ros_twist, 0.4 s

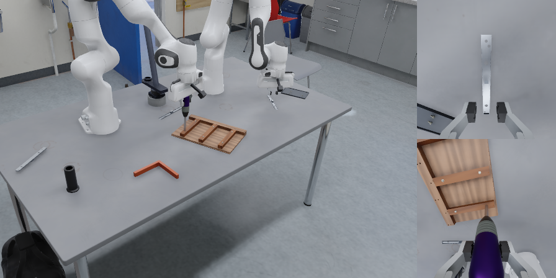R 365 -92 184, 0 0 -100, 18 -98 0, 35. L 392 524 62, 1 0 -100, -56 -83 0, 28. Camera 1582 -1088 986, -61 58 -54, 67 74 4

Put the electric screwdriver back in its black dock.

right_twist: {linear: {x: 0.001, y: 0.001, z: 0.018}, angular: {x: 0.00, y: 0.00, z: 0.00}}
right_gripper: {position: 0.000}
left_twist: {linear: {x: 0.000, y: 0.000, z: 0.000}, angular: {x: 0.00, y: 0.00, z: 0.00}}
left_gripper: {position: 0.028}
